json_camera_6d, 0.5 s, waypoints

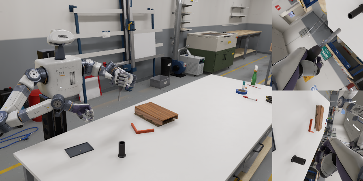R -260 180 1378, 69 70 -18, 50 -28 82, 0, tips 18 40 105, 19 54 107, 7 44 66, -10 42 58, -22 41 53. L -29 -36 1412, 91 31 -28, 39 -38 84, 0, tips 35 -64 103, 20 -39 66, 5 -37 66, -9 -31 64, -22 -30 63. Base. Camera 815, 3 -94 -33
{"right": {"position": [-0.260, 0.180, 1.378], "rotation": [-0.523, 0.655, 0.545, 0.503, -0.279, 0.818], "gripper": 0.000, "thumb": [0.018, 0.040, 0.105], "index": [0.019, 0.054, 0.107], "middle": [0.007, 0.044, 0.066], "ring": [-0.010, 0.042, 0.058], "little": [-0.022, 0.041, 0.053]}, "left": {"position": [-0.029, -0.036, 1.412], "rotation": [-0.159, 0.872, 0.463, 0.385, -0.377, 0.842], "gripper": 0.000, "thumb": [0.035, -0.064, 0.103], "index": [0.020, -0.039, 0.066], "middle": [0.005, -0.037, 0.066], "ring": [-0.009, -0.031, 0.064], "little": [-0.022, -0.030, 0.063]}, "base": [0.000, 0.000, 0.000]}

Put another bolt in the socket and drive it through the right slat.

{"right": {"position": [-0.243, 0.162, 1.376], "rotation": [-0.439, 0.822, 0.363, 0.168, -0.322, 0.932], "gripper": 0.000, "thumb": [0.018, 0.042, 0.104], "index": [0.019, 0.052, 0.106], "middle": [0.007, 0.044, 0.066], "ring": [-0.010, 0.042, 0.059], "little": [-0.022, 0.041, 0.053]}, "left": {"position": [-0.083, -0.020, 1.345], "rotation": [-0.145, 0.872, 0.467, 0.579, -0.308, 0.755], "gripper": 0.000, "thumb": [0.034, -0.066, 0.102], "index": [0.020, -0.045, 0.057], "middle": [0.005, -0.045, 0.060], "ring": [-0.011, -0.042, 0.056], "little": [-0.022, -0.041, 0.048]}, "base": [0.000, 0.000, 0.000]}
